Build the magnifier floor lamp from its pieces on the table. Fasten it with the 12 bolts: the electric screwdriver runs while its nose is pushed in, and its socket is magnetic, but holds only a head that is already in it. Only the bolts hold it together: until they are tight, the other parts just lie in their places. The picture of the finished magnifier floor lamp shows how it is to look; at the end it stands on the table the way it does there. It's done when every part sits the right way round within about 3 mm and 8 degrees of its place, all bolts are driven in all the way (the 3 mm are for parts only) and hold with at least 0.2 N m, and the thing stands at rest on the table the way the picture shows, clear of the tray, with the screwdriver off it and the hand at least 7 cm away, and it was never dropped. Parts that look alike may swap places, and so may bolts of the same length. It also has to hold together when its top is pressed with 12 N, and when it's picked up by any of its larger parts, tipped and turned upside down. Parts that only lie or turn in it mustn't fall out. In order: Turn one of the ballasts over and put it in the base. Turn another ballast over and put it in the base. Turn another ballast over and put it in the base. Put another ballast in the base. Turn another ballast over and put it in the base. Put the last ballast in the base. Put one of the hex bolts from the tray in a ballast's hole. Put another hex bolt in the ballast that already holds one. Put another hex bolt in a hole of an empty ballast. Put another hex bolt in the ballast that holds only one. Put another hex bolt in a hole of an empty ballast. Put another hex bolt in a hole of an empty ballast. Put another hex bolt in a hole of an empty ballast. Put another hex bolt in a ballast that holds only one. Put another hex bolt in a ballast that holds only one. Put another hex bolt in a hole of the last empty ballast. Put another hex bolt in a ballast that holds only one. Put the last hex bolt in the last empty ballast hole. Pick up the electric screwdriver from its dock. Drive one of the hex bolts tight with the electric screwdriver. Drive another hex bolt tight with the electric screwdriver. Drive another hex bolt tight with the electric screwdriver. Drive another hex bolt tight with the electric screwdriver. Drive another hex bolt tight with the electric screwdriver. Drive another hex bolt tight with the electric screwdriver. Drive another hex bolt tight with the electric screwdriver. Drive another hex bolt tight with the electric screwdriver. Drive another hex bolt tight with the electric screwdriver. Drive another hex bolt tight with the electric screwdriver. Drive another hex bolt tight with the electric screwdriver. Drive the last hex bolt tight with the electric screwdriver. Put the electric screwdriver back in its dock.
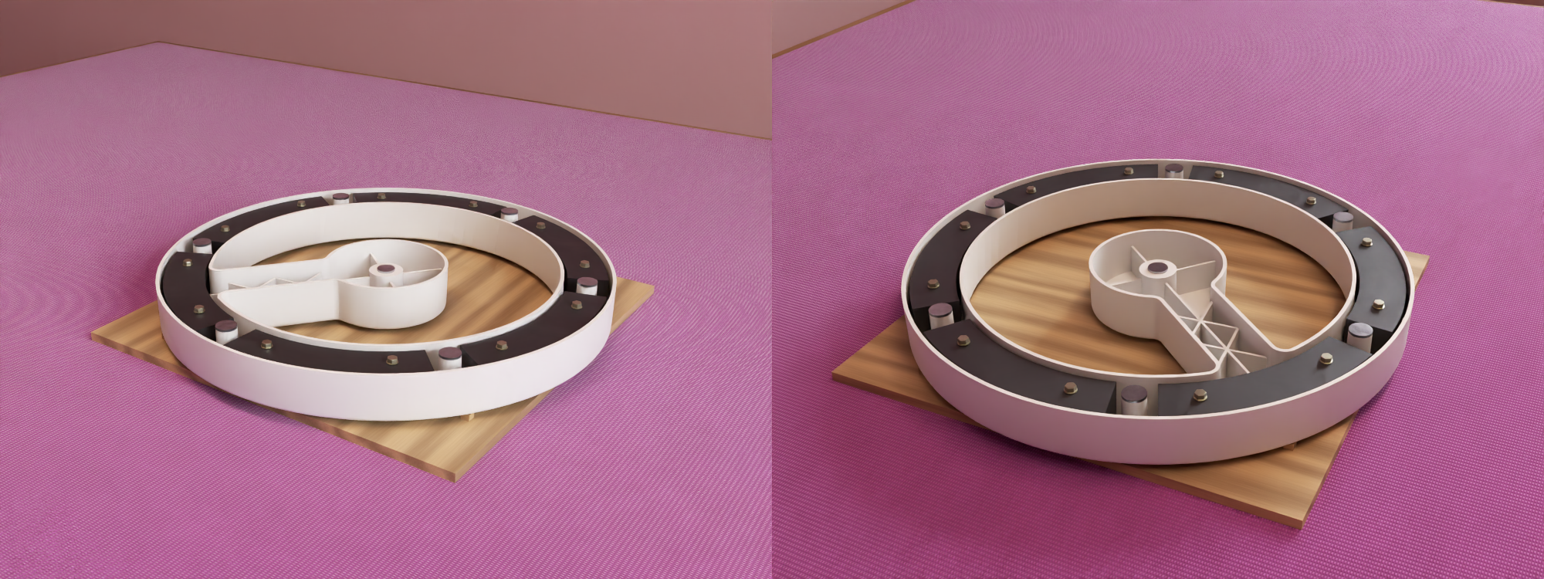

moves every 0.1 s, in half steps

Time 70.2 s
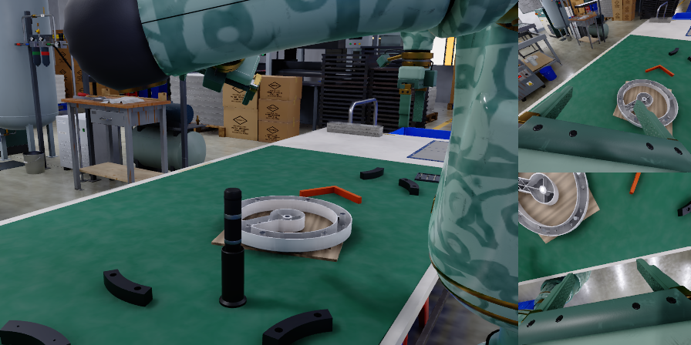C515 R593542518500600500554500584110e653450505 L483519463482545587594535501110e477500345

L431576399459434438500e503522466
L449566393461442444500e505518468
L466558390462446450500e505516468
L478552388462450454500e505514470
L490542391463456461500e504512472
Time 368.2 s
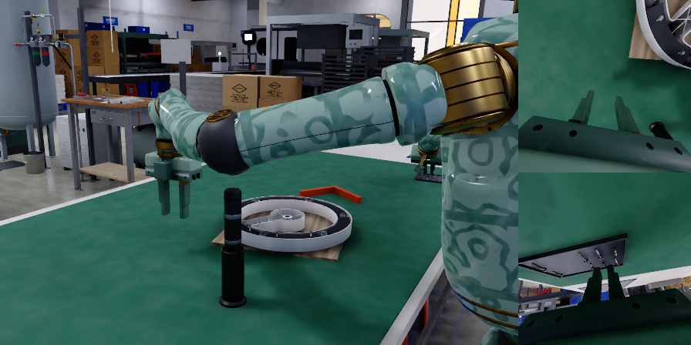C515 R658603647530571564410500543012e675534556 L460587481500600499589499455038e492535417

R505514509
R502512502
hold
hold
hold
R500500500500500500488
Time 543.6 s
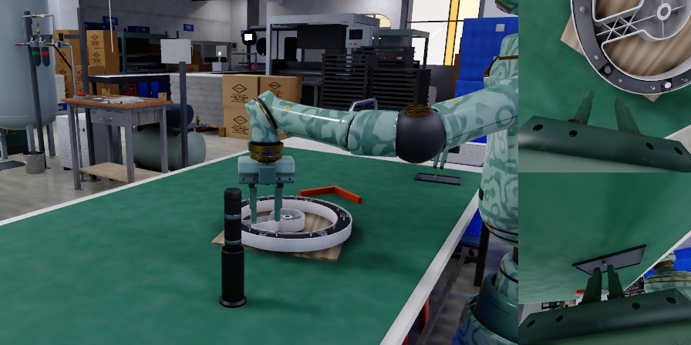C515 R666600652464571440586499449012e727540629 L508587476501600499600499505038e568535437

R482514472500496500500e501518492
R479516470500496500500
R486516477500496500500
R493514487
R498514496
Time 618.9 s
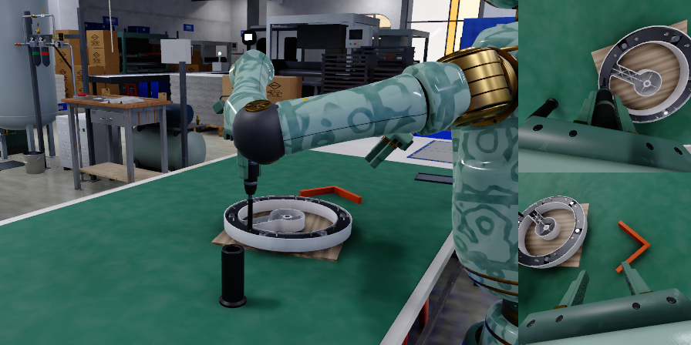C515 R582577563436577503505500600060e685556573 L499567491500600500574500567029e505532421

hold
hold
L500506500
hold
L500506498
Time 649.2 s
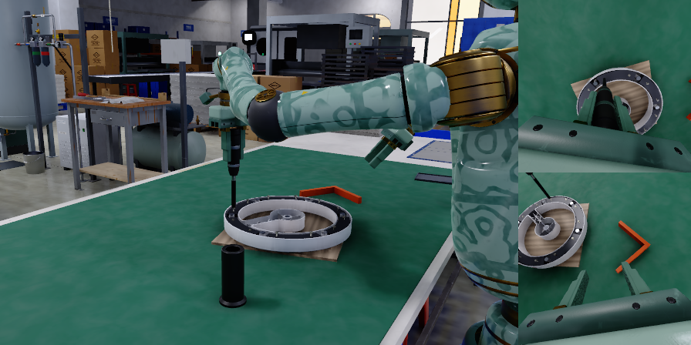C515 R582577563436577503505500600060e684557573 L488566523500600500574500567029e510530456

hold
L500502500
hold
hold
L500504498
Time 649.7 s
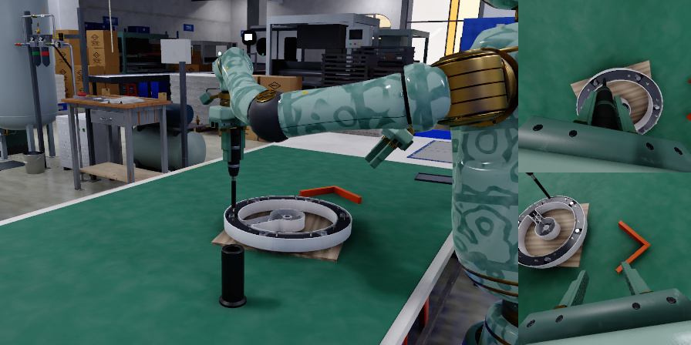C515 R582577563436577503505500600060e684557573 L488566523500600500574500567029e510530457

hold
hold
L500502500
hold
hold
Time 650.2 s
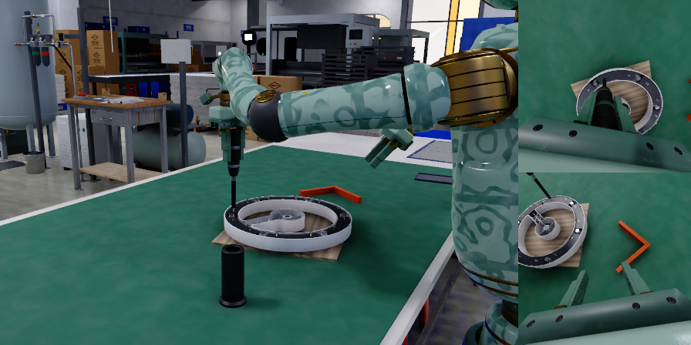C515 R582577563436577503505500600060e684557573 L488566523500600500574500567029e510531457

hold
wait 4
L502504500
L502506500
hold
L500506498
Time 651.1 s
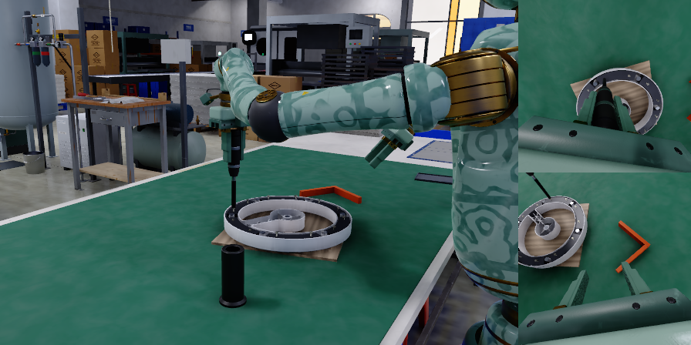C515 R582577563436577503505500600060e684557573 L488566523500600500574500567029e510531457

hold
L500506498
hold
L500506500
hold
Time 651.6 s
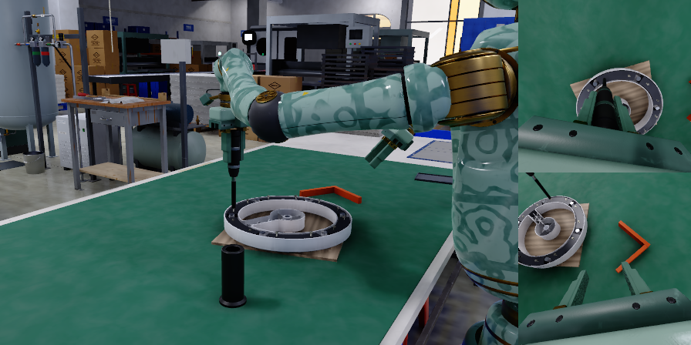C515 R582577563436577503505500600060e684557573 L488566523500600500574500567029e510531457

hold
hold
hold
hold
hold
hold
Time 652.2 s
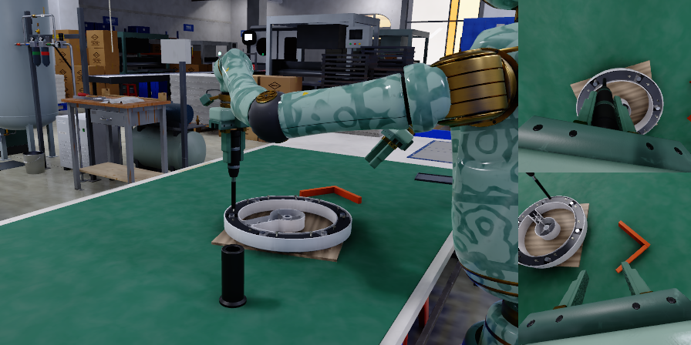C515 R582577563436577503505500600060e684557573 L488567523500600500574500567029e510531457

hold
L500506498
hold
hold
L500506498
L500508498
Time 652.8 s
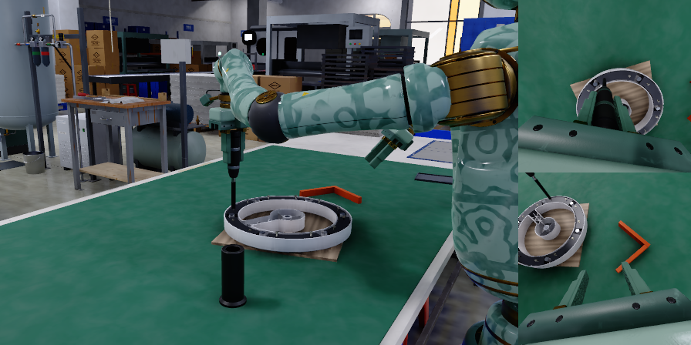C515 R582577563436577503505500600060e684557573 L488567523500600500574500567029e510531457

hold
hold
hold
hold
hold
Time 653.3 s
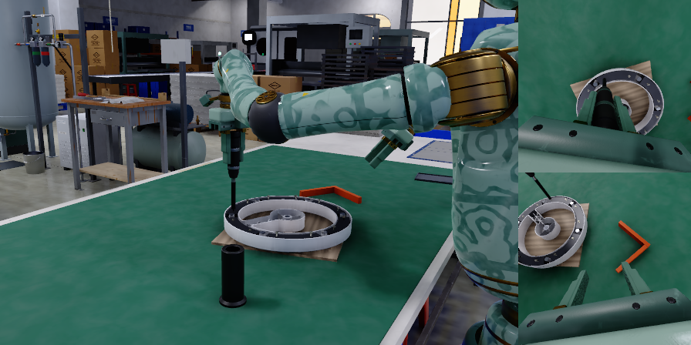C515 R582577563436577503505500600060e684557573 L488567523500600500574500567029e510531457

hold
hold
hold
hold
hold
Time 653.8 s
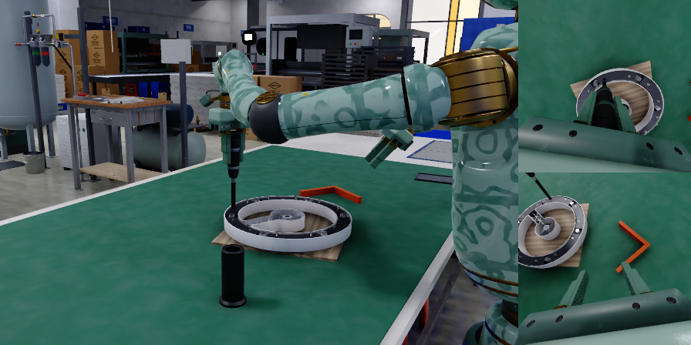C515 R582577563436577503505500600060e684557573 L488567523500600500574500567029e510531457

hold
hold
L500506500
hold
L502506500
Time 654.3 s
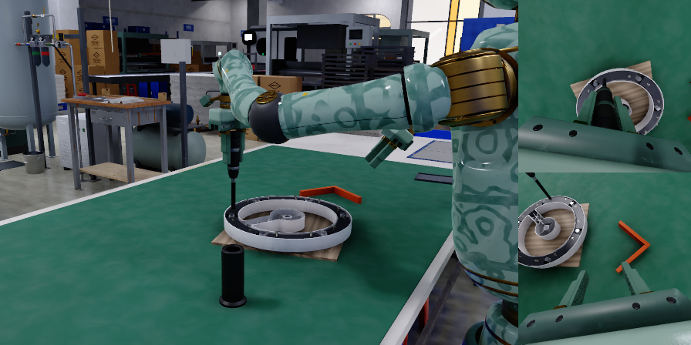C515 R582577563436577503505500600060e684557573 L488567523500600500574500567029e510531457

L502508500
hold
hold
hold
hold
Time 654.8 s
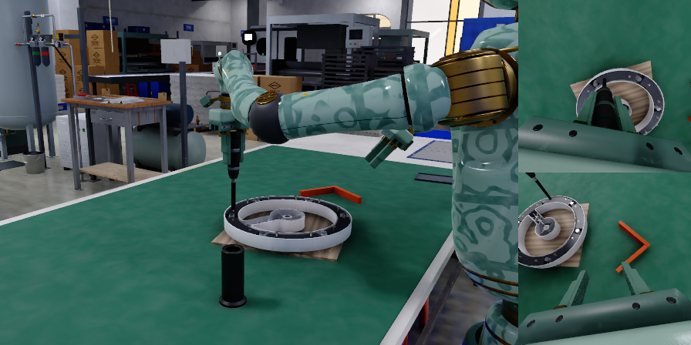C515 R582577563436577503505500600060e684557573 L488567523500600500574500567029e510531457

hold
hold
hold
hold
hold
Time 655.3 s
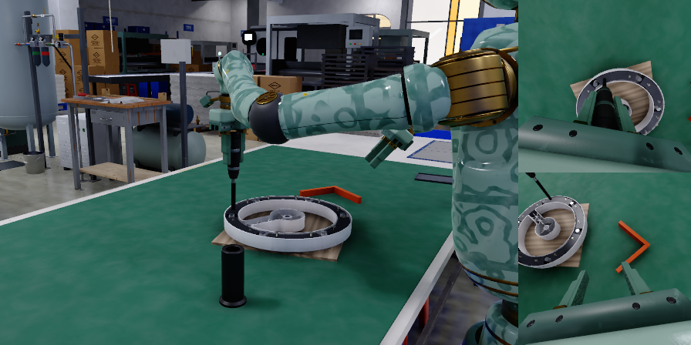C515 R582577563436577503505500600060e684557573 L488567523500600500574500567029e510531457

L502508500
hold
hold
L500506498
hold
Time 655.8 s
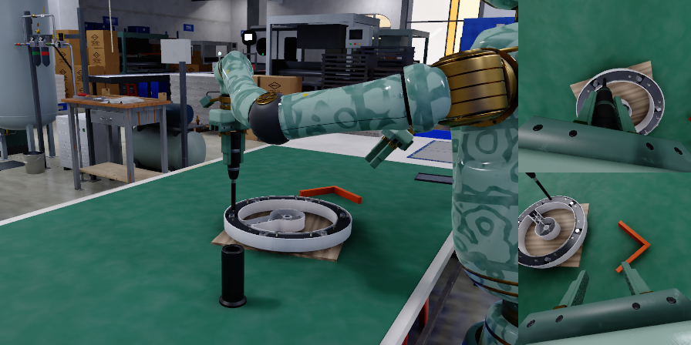C515 R582577563436577503505500600060e684557573 L488568523500600500574500567029e510532457

hold
hold
L502508500
hold
hold
